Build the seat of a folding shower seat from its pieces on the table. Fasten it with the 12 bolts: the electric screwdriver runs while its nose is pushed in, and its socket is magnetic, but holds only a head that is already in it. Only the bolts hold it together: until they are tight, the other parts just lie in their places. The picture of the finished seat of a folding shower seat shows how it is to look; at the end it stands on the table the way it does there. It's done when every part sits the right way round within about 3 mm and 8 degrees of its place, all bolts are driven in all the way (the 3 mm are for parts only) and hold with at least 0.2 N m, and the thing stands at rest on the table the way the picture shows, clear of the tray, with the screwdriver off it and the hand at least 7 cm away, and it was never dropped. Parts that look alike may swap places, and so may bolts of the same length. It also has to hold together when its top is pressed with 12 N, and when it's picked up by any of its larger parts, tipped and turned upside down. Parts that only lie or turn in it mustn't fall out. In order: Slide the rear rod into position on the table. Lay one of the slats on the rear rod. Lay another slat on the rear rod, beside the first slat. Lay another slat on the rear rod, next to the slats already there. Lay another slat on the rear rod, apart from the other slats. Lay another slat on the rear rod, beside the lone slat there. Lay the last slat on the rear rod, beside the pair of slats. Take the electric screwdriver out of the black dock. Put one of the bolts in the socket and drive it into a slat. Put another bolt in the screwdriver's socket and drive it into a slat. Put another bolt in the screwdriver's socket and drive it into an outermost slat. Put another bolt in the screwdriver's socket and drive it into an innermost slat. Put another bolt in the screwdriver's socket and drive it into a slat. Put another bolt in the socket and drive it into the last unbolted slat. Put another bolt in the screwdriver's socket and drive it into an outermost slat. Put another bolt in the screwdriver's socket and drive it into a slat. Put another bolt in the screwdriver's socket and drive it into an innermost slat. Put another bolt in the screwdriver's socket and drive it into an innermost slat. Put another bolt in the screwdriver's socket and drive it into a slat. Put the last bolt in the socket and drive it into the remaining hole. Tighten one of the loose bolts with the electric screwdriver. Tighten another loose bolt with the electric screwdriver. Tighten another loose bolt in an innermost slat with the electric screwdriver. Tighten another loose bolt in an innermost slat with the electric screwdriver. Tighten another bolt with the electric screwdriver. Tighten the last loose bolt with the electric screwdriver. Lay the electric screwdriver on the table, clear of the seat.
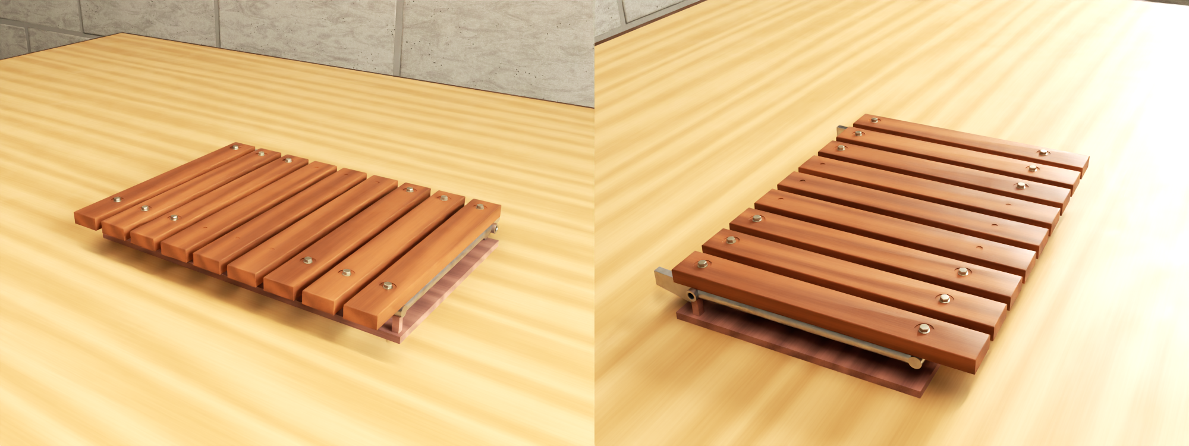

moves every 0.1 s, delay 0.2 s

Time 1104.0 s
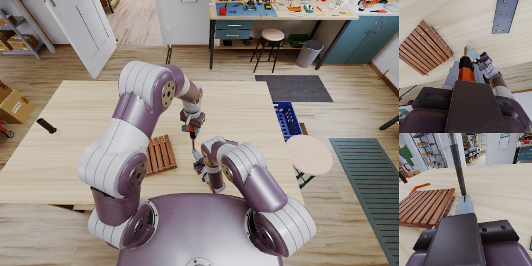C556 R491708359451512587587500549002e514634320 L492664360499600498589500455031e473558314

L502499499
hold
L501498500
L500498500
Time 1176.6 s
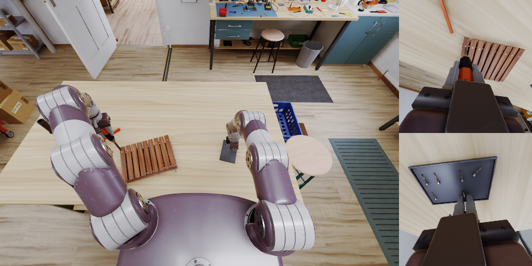C556 R555736374520598496517500599008e545621339 L383682368501600499595500531031e413582322

R500503499
hold
R501500499
hold
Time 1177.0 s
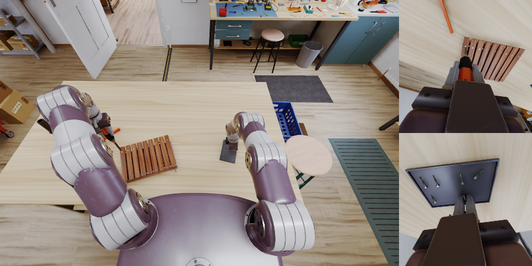C556 R555738375520598496517500599008e545623339 L383682368501600499595500531031e413582322

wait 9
R501500499500500500497
hold
hold
R501500499500500500497
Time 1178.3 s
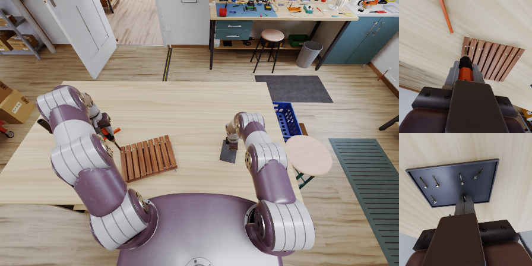C556 R555738375520598496517500599002e545623339 L383682368501600499595500531031e413582322

hold
hold
R501500498500500500505
hold
hold
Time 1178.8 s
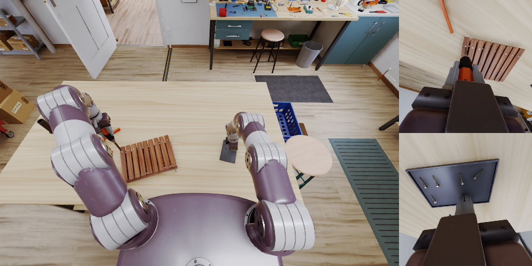C556 R555738375520598496517500599002e545623339 L383682368501600499595500531031e413582322

hold
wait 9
R501498498
R501496498
R500494500
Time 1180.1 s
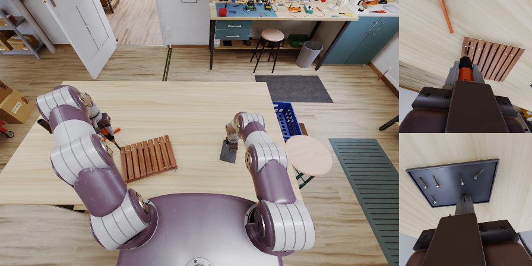C556 R555738374520598496517500599002e545623338 L383682368501600499595500531031e413582322

R498494500
R497496500
R496499500
R498502500
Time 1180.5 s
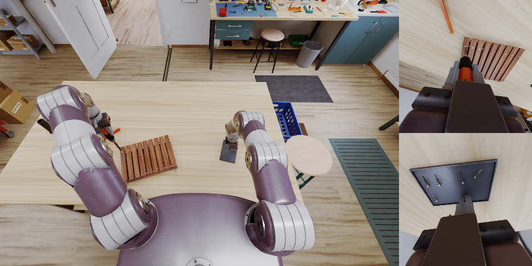C556 R554736375521598496517500599002e544621339 L383682368501600499595500531031e413582322

R500504499
R501503499
R501501499
R501500499
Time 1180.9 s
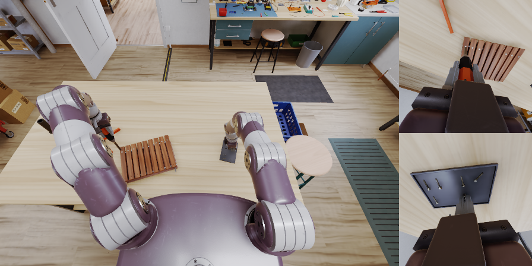C556 R553737375520598496517501599002e543622338 L383682368501600499595500531031e413582322

R501500499500500500514
R501499499500500500507
hold
hold
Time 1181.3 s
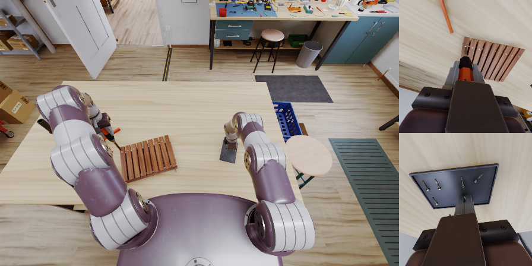C556 R553738375521598496517501599008e543623338 L383682368501600499595500531031e413582322

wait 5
R501497498
R500494498500500501504
R498489499501500503500
R496484500501500506500
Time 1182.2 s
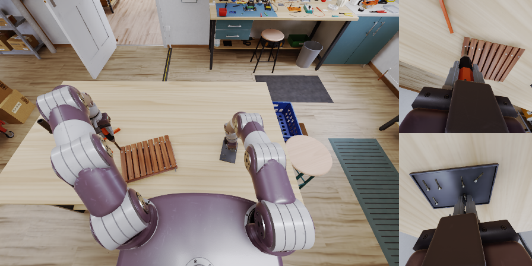C556 R553737375520598496517501599009e543622338 L383682368501600499595500531031e413582322

R492481500501500510500
R490480500502500513500
R492484500502500511500
R495489501501500507500
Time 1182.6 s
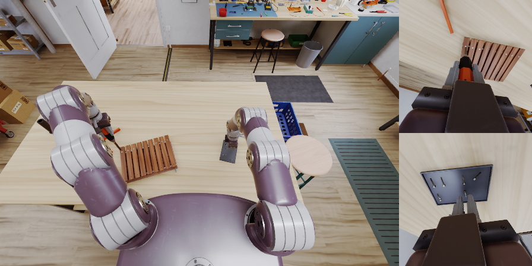C556 R551731375512599498517500599012e545615339 L383682368501600499595500531031e413582322

R498494500500500504500
R500498499
hold
hold
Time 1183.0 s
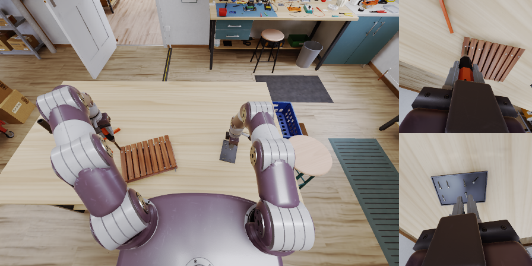C556 R548726376500600500517500599012e548609339 L383682368501600499595500531031e413582322

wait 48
R502501499500500500497
R505506498500500500505
R509512498
R512516498501501500500
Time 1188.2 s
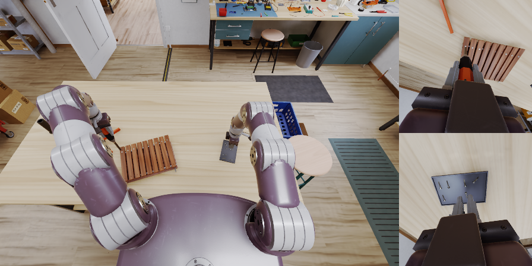C556 R548727376500600499517501599007e549611339 L383682368501600499595500531031e413582322

R512518497
R508515498
R504510499
R502507499
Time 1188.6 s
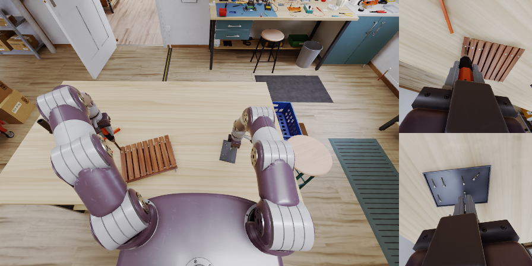C556 R552734375500600499517501598007e551618339 L383682368501600499595500531031e413582322

R500505499
R500503499
R500502499
hold
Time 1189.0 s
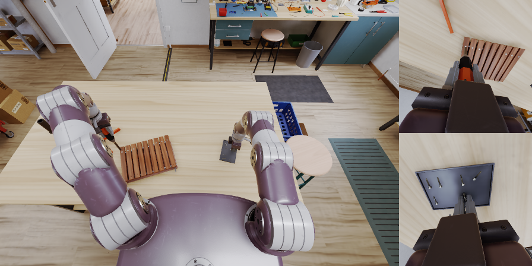C556 R553738375500600500517500598007e551621339 L383682368501600499595500531031e413582322

hold
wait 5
R501500499
R501501499500500500493
hold
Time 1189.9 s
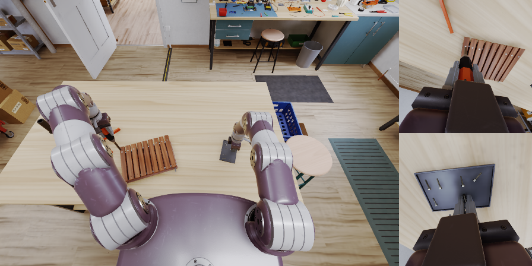C556 R553738375500600500517500598007e551621339 L383682368501600499595500531031e413582322

hold
hold
hold
hold
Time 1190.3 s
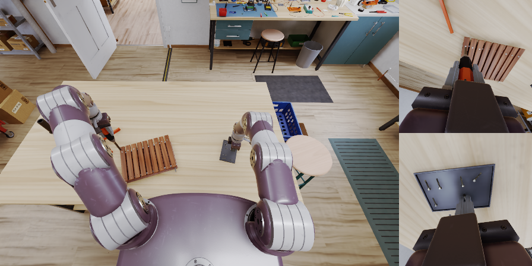C556 R553738375500600500517500598002e551621339 L383682368501600499595500531031e413582322

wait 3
R501499498
R501497498
R501491499
R501484499
R501478499
R501476498
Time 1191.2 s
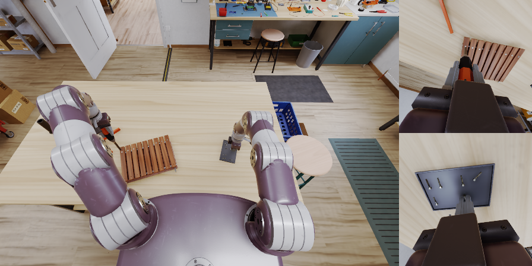C556 R553736375500600500517500598002e551617339 L383682368501600499595500531031e413582322

R501480498
R501487499
R501494500
R501498499
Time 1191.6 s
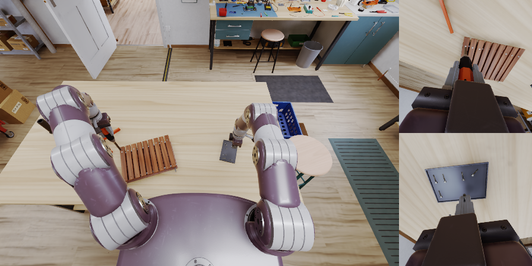C556 R553727375500600500517500598002e551609339 L383682368501600499595500531031e413582322

hold
hold
hold
hold
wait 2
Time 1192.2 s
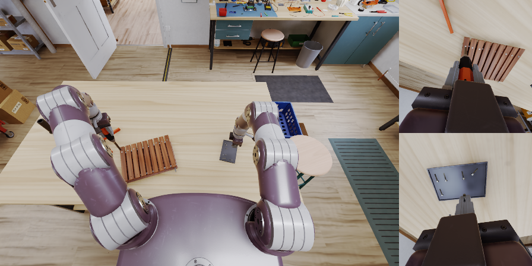C556 R553726375500600500517500598002e551609339 L383682368501600499595500531031e413582322

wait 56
R501497499 L501494499
R501494499 L501489499
R501489499 L501485498
R501485499 L501482498
R501483498 L501483498
R500482498 L501486498
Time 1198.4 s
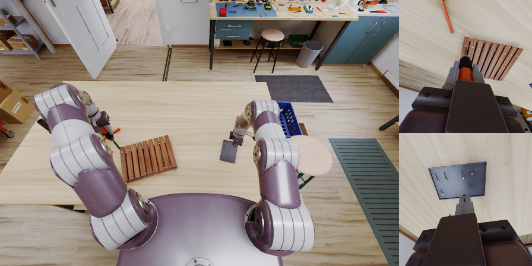C556 R553724375500600500517500598002e551606339 L383679368500600499595500531031e413580321

R500484498 L501490499
R501489499
R501494499
hold
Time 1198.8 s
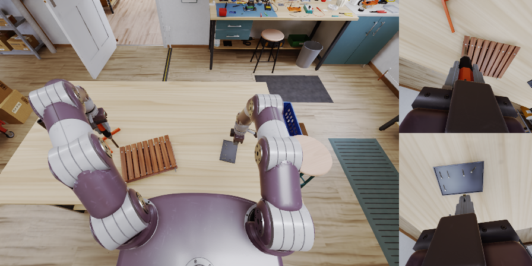C556 R553716375500600500517500598002e551599338 L383674368501600499595500531031e414577320

R501499499
hold
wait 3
B500499500
B500490500
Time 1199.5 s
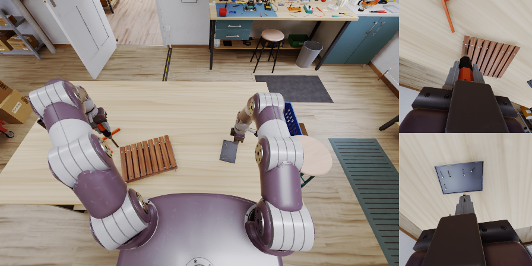C556 R553715375500600500517500598002e551598338 L383674368501600499595500531031e414577320

B500475500
B501461501
B501452500
B501450500
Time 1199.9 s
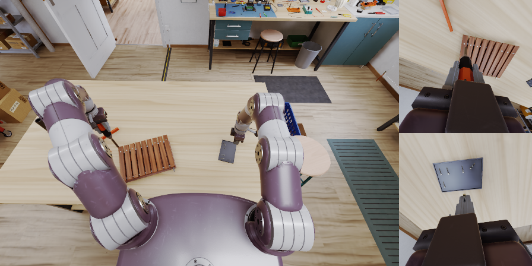C556 R555715375501600500517500598002e558598338 L385674368501600499595499531031e421576320

B501456500
B500468500
B500484500
hold
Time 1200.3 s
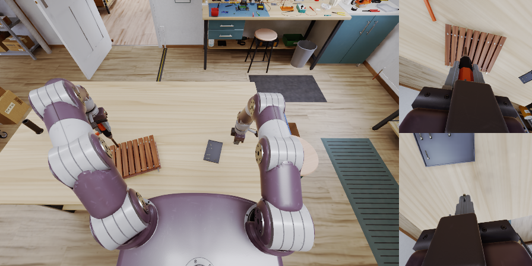C556 R551716375499600500517500598002e549598338 L382673368500600499595501531031e412577320

hold
hold
hold
hold
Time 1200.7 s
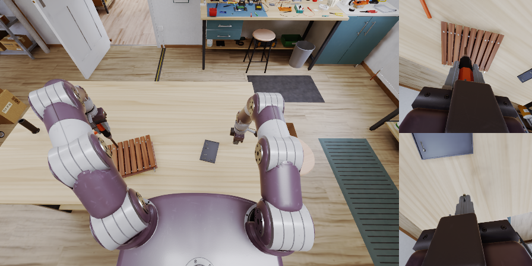C556 R553715375500600500517500598002e552598338 L383674368501600499595500531031e415577320

hold
hold
hold
hold
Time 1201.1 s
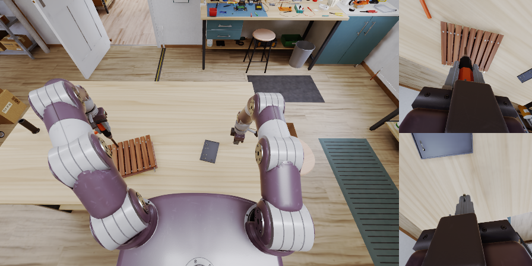C556 R552715375500600500517500598002e551598338 L383673368500600499595500531031e413577320

hold
hold
hold
hold
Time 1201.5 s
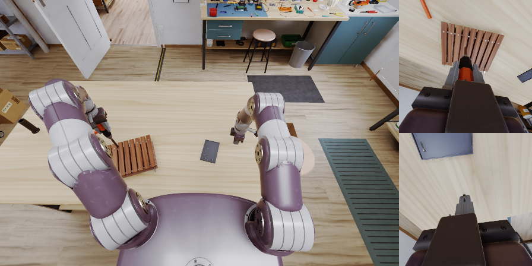C556 R553715375500600500517500598002e551598338 L383674368501600499595500531031e414577320

hold
hold
R500501499502501500500 L504497498
R499503500504503500500 L509497498
R496506501508507501500 L517496498
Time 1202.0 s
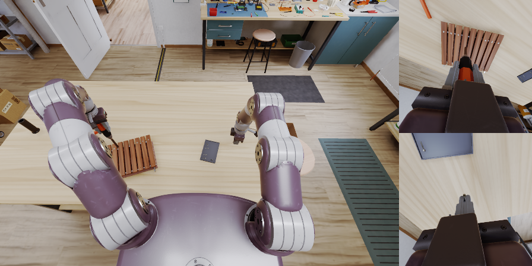C556 R553715375500600500518500598002e551598338 L383674368501600499595500531031e414577320

R493509502513511501500 L527495497
R491510504516512502500 L531494497
R490509503516512503500 L530494498
R489507502515511503500e492509492 L529495499
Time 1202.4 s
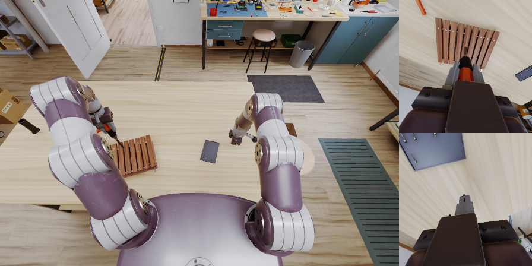C556 R549720376500598518532483593002e549599337 L393673367500600499595500531031e420572320

R487506502516511505500 L531495498e516492501
R482505500520513509500 L538494496
R479503500523515512500 L545492496
R475500496524514515500 L548495495
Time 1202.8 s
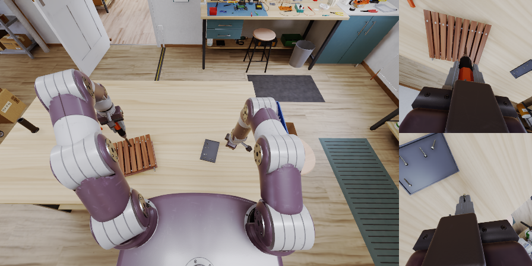C556 R543723378498590543551464578002e545603335 L407671367500600499595500531031e428566319

R472495493524512517500 L547494496
R468491489523510519500 L545494496
R464488486522507522500e479527485 L545493496
R460485482520503524500 L546492497
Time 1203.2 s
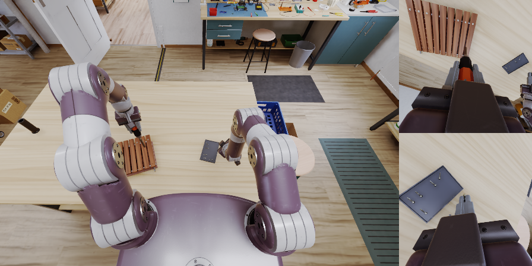C556 R531721375490569572574457551002e537612332 L428669365499600499595501531031e439561318

R458484478518500525500 L547492497
R460484475516497525500 L547493497
R462484474514495524500 L547494497
R463486474511494522500 L547494498500501499500
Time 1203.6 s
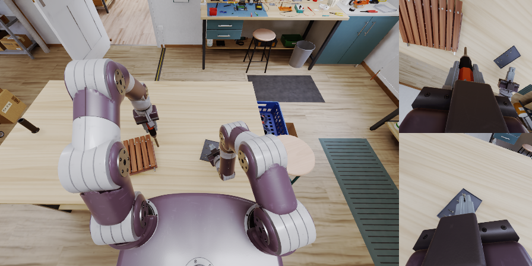C556 R513714367472540587588475540002e527623324 L448666365499600499595501531031e450558317

R466488475509493520500 L546494497500503499500
R471490482507493516500 L543494497500507499500
R476493490505494511500 L539495497500513500500
R482497499503496507500 L536495497500520500500
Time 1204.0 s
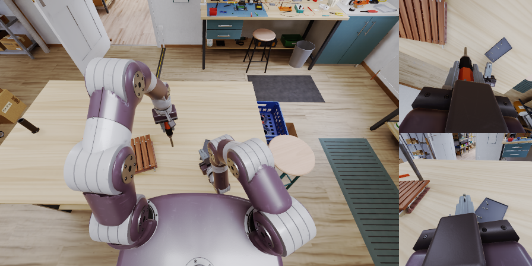C556 R498709357456517588589495546002e518631317 L468664364499600499597501526031e461557315

R488499504 L534495498500525499500
R493500505 L533495498500528499500
R496501505500500500500 L530495497500529500500
L526495497500527500500
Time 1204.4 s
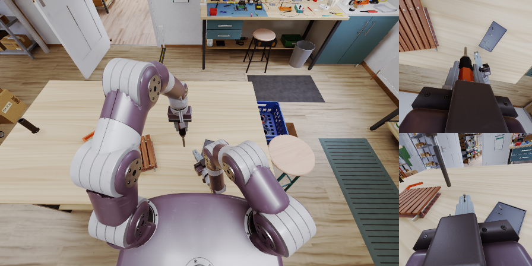C556 R492708359452512587587500549002e515633316 L483663363499600499599501490031e468557314

L521496498500522499500
L515497498500515499500
L509497499500509500500
L504497499
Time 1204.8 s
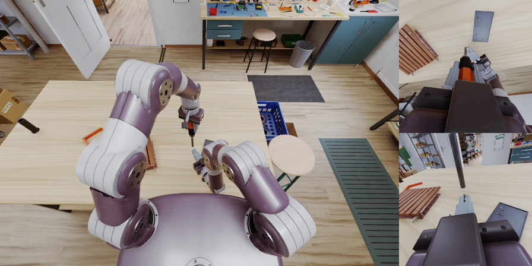C556 R491709359452512587587500549002e515634316 L491662362499600499591500459031e472558314

hold
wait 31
L500499498
L500500497
L499501496
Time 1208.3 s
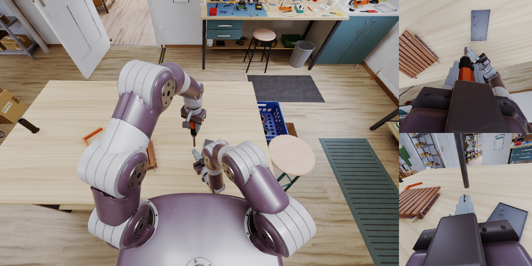C556 R491709359452512587587500549002e515634316 L493661362499600499589500455031e473558314

L498502495
L498502495
L499502495
L499502496
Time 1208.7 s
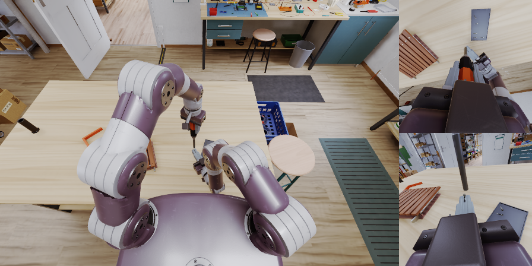C556 R491709359452512587587500549002e515634316 L492663361499600499589500455031e473558314

R500498499 L500501497
L500501498
L500501499
L500498499
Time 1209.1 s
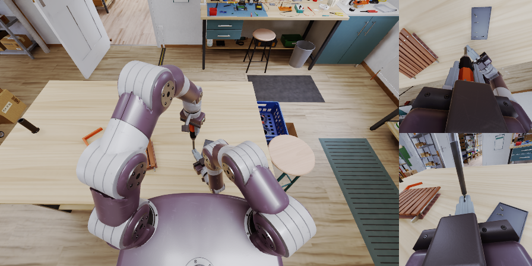C556 R491708359452512587587500549002e515633316 L492664360499600499589500455031e473558314

hold
hold
hold
hold
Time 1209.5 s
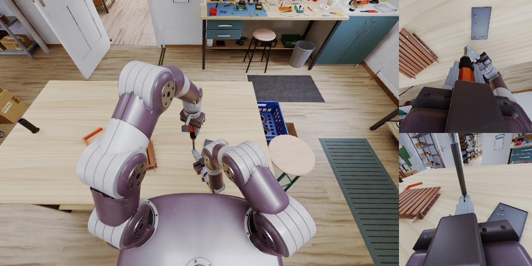C556 R491708359452512587587500549002e515633316 L492664360499600499589500455031e473558314

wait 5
L499499498
hold
L500498498
L501498498
hold
L502498499
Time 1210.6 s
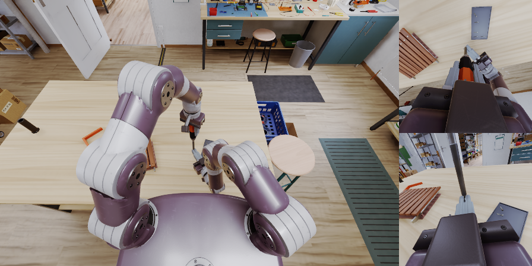C556 R491708359452512587587500549002e515633316 L492664360499600499589500455031e473558314

hold
L501498500
L500498501
L499499500
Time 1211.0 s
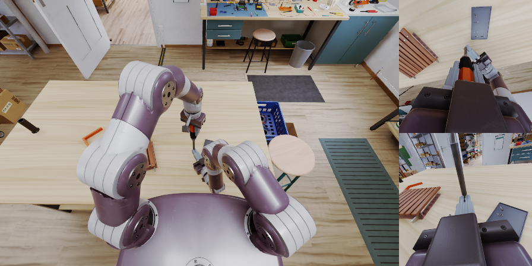C556 R491708359452512587587500549002e515633316 L492664360499600499589500455031e474558314

hold
L499498498500505500500
L500498498500512500500
L501499498500525500500
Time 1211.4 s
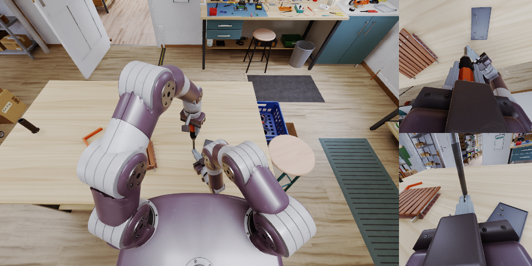C556 R491709359452512587587500549002e515633316 L492664360499600499589500455031e473559314

L501499498500538500500
L500499498500545500500
L500498497500547500500
L500499497500547500500
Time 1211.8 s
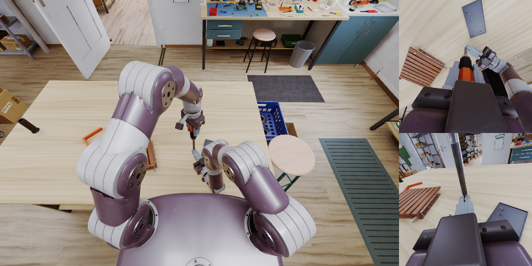C556 R491708359452512587587500549002e515633316 L492664360500600498559499419031e473558314

L500499498501546500500
L500499499501517500500
R500498499 L500499499500475500500
L501499499500453500500
